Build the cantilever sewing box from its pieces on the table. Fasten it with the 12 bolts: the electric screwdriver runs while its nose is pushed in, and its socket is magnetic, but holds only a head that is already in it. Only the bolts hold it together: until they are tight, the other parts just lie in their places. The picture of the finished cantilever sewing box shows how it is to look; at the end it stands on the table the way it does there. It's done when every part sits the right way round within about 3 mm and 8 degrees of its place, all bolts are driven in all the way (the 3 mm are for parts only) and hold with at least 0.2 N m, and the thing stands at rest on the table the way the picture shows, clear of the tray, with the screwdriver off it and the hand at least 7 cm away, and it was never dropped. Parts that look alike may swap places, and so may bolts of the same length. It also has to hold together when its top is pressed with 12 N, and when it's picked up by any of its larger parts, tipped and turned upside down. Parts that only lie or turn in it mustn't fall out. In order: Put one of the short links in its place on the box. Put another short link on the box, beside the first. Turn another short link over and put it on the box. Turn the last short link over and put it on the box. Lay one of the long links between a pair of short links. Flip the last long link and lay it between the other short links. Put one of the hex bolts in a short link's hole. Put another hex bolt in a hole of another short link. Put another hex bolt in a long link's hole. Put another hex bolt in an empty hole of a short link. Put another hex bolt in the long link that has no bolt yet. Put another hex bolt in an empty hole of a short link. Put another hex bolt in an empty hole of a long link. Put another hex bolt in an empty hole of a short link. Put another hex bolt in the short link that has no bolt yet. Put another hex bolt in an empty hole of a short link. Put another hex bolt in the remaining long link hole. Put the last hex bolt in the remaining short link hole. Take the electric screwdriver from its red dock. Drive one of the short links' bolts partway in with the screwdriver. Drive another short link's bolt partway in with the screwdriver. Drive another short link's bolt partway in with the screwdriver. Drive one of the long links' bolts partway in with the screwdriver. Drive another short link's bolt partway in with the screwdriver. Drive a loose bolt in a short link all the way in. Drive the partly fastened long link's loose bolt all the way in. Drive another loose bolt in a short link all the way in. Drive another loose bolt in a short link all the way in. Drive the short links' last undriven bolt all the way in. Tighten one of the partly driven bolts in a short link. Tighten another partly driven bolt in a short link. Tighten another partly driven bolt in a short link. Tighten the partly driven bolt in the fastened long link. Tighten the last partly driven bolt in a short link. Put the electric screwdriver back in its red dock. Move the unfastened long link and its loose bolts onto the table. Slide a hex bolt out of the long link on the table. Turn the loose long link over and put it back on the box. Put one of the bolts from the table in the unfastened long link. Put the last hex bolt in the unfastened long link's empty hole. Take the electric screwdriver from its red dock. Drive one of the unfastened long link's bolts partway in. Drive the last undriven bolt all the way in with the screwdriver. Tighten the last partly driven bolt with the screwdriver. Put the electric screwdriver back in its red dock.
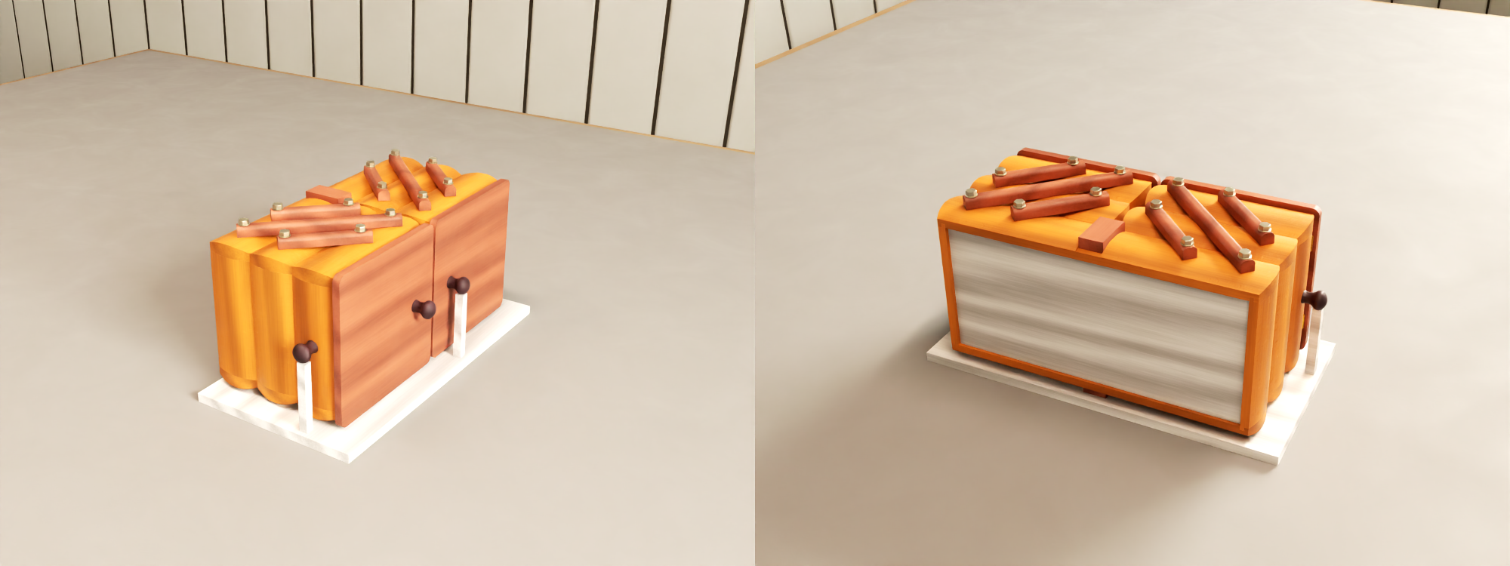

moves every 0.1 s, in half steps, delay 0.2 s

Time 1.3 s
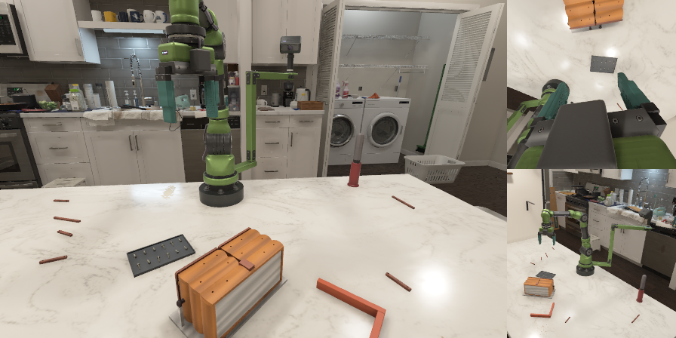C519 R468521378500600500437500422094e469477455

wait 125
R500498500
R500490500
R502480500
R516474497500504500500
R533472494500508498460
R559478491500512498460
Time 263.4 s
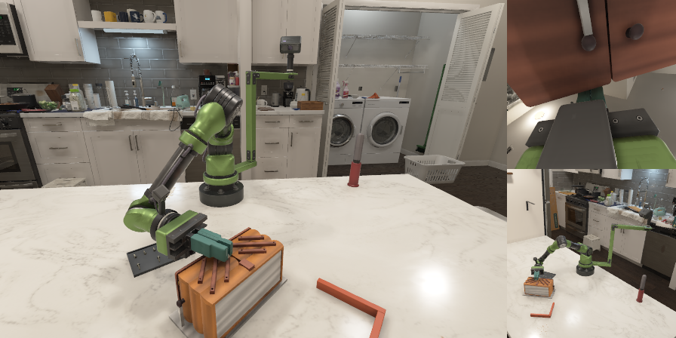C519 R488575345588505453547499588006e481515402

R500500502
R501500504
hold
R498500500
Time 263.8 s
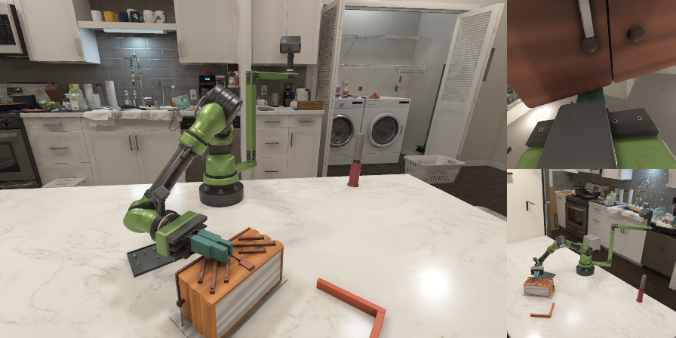C519 R488575345588505453547499588006e481515402

hold
R497500496
R499500496
R502500500
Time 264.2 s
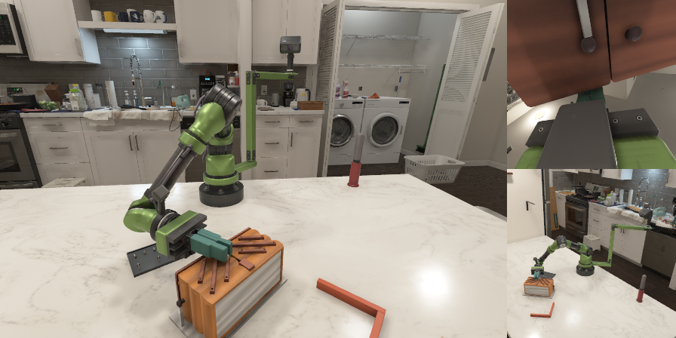C519 R488575345588505453547499588006e481515402

hold
R500500502
hold
hold
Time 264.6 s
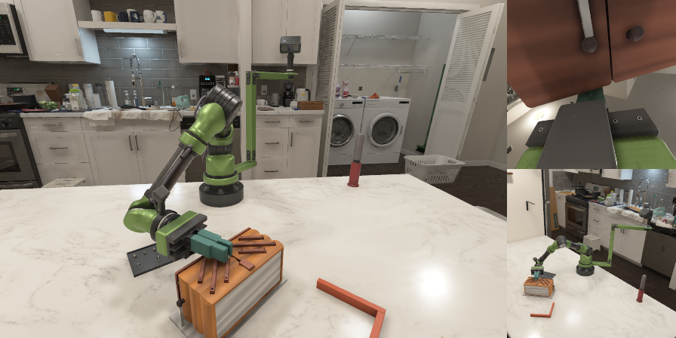C519 R488575345588505453547499588006e481515402

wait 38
R500500500500500500514
R500500500500500500505
hold
hold
hold
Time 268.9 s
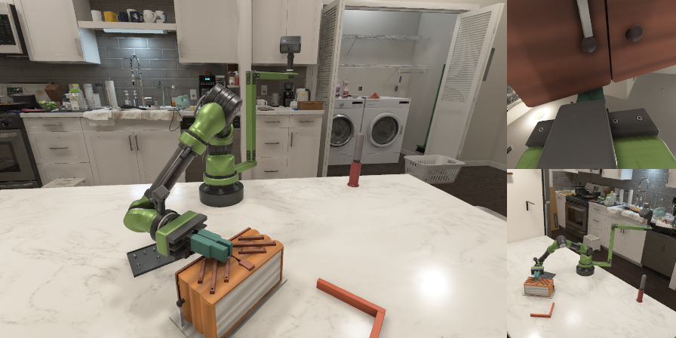C519 R488575345588505453547499588006e481515402

hold
hold
hold
R500496500
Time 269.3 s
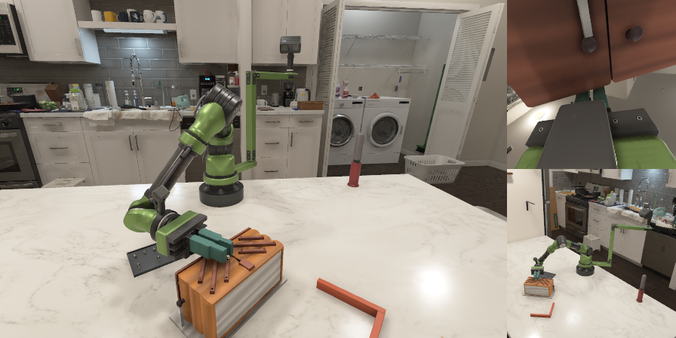C519 R488575345588505453547499588011e481515402

R500486500
R500478502501500504500
R495474505506504511500e530478521
R486474513512508522509
R475478527518510533500
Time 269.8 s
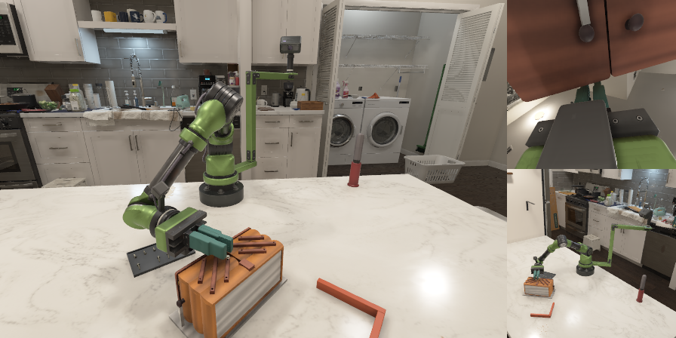C519 R488573345588506453547500588011e482513403

R461486540526512540500
R450498550528514544500e555474547
R445510555531516545500
R442518558532514543500
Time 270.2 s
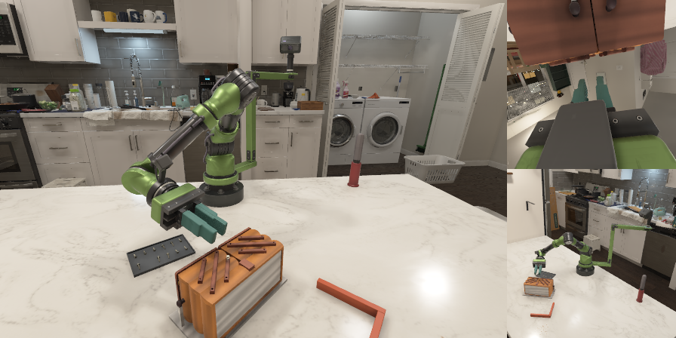C519 R481568352578537449555499584020e495504414

R440526558532514543500
R440538560534514542500e550528507
R442546560536514540500
R444554559536514540500
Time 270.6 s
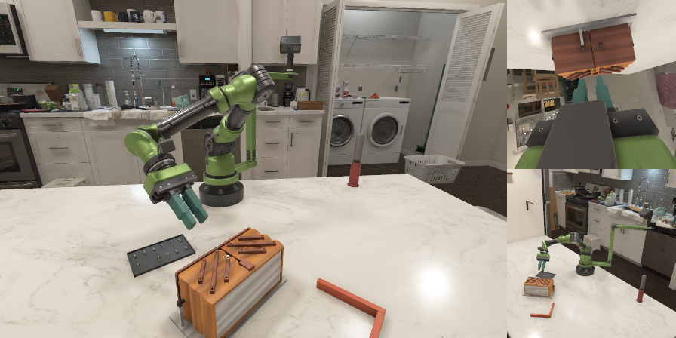C519 R470571363558567453563500577020e503504419

R447562555538514538500
R454574547537512534500
R462580538532510529500e534590473
R476576525524510522500
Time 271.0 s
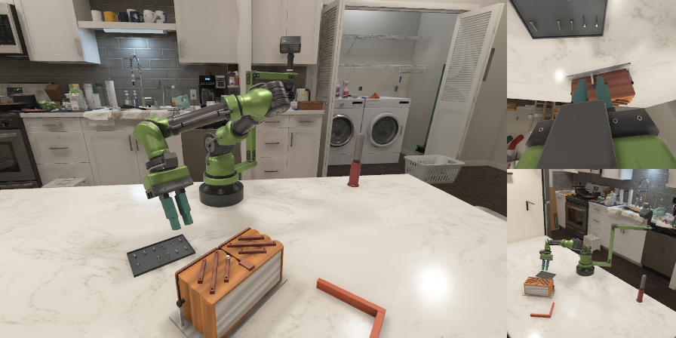C519 R458583375530591470572500570020e513515417

R486564515517506517500
R493546505510504510500
R498530500505502505500
R500518500
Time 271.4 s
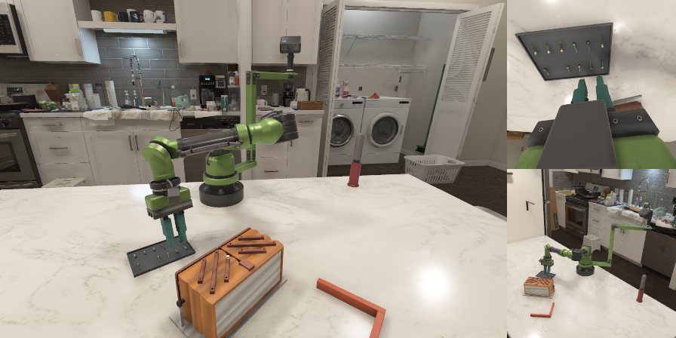C519 R452599382511599487576500565020e519532413

R502512500
hold
R500502500
hold
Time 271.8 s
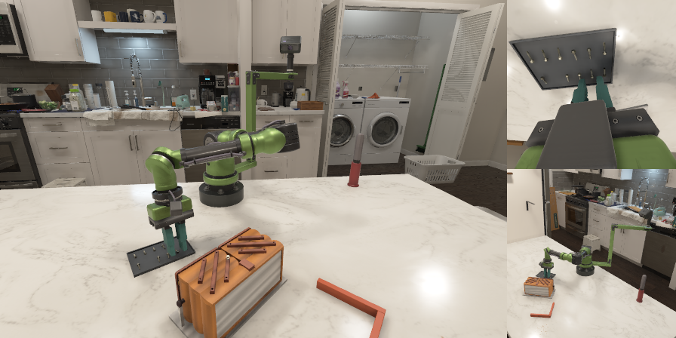C519 R451604382509599489577500564020e520537412

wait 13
R502500502500500500494
R505502503500502500500
R505506503
R502510502500502500504
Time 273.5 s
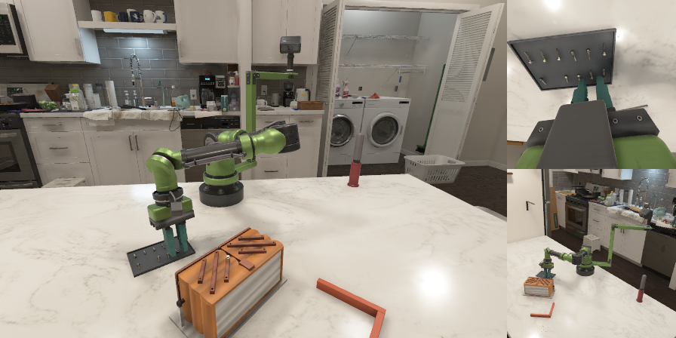C519 R452604382509599489577500564020e520537412

R500510500
R500506500
hold
R500502500
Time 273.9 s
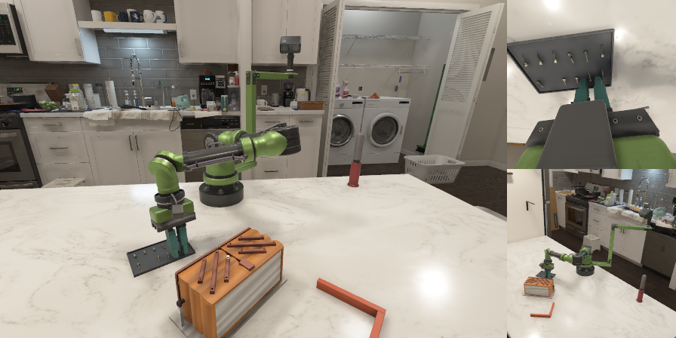C519 R452606382509599489578500563014e521538413

R500502500500500500486
hold
hold
hold
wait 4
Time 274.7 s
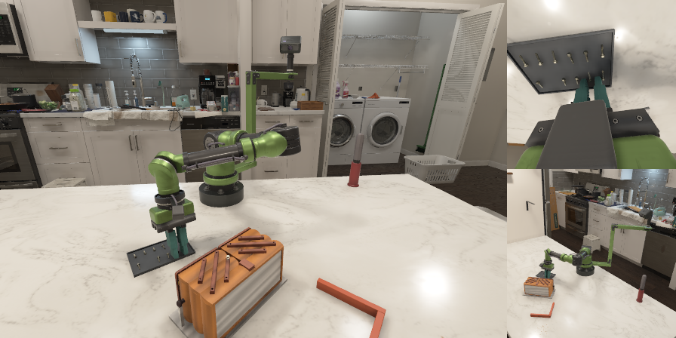C519 R452606382509599489578500563014e521539412

hold
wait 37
R500496500
R500488500
R502478500500500498500
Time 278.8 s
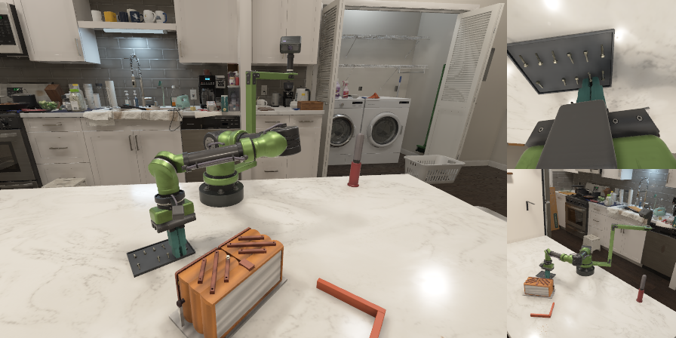C519 R452606382509599489578500563006e521539412

R504466499497498496500
R508452497490496492500e491458508
R515430491483494485500
R525414483478492478500
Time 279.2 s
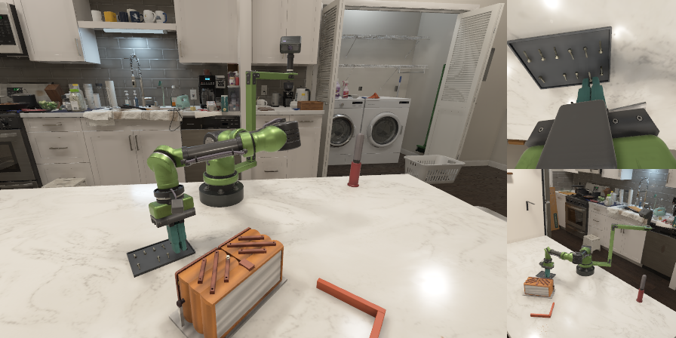C519 R453601382510599488577500563006e520534413

R540414474473490473500
R551422468468490469500
R563430466465488464500
R568438463464488460500e473442529
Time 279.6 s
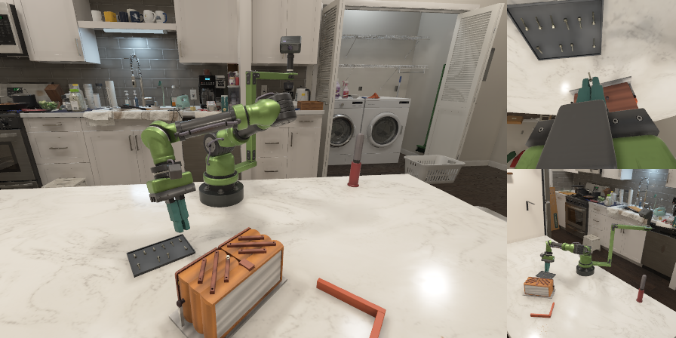C519 R458584378526593473574499568006e516517418

R574450460464488458500
R576462458464488458500
R576470458466488458500
R574476460467488455500
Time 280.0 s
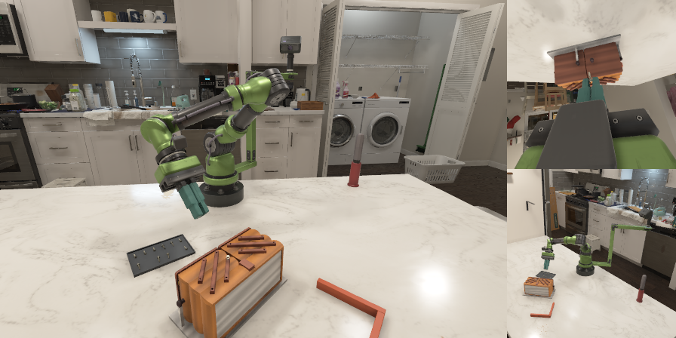C519 R475570369557567452566498575006e509502426

R570486463467488453500e458498469
R563498466470488457500
R548512473475490462500
R533518480480492467500
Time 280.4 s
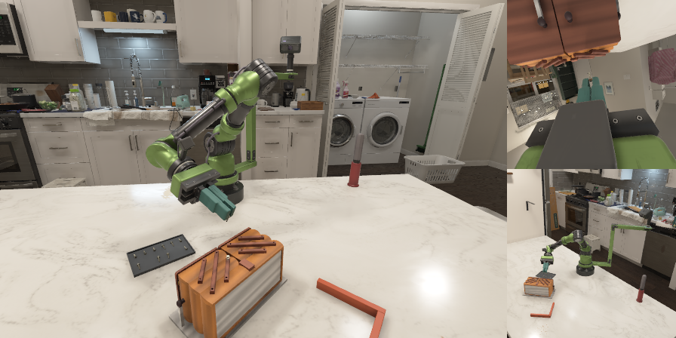C519 R491565361578531446558497582006e500501420

R516520489488494478500
R506518497494498489500
R502514500497500494500
R500508500
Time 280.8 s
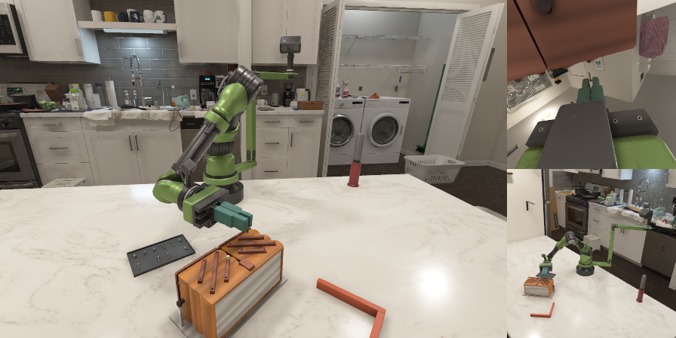C519 R497569357585507448552496585006e492506412

hold
R500502500
hold
hold
hold
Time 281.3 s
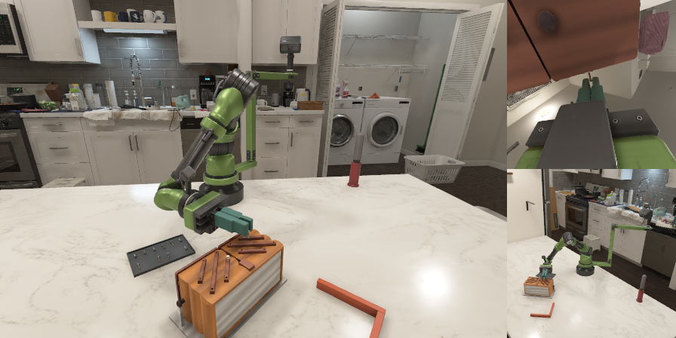C519 R497570357585505448552496585006e491506411

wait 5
R497500494
R491502485
R486506480
R486510478
R490510481
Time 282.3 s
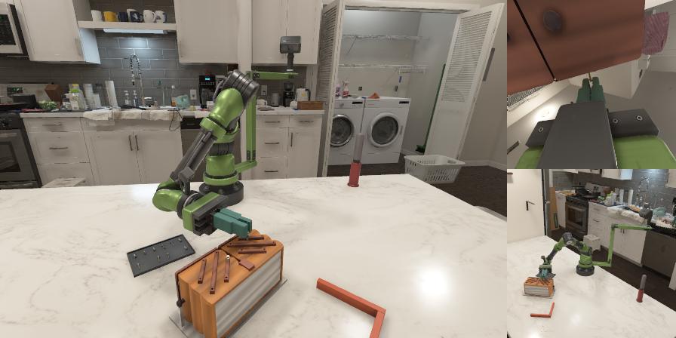C519 R497570355585505448552496585006e491507410

R496508491
R497506496
R500506498
R500506498
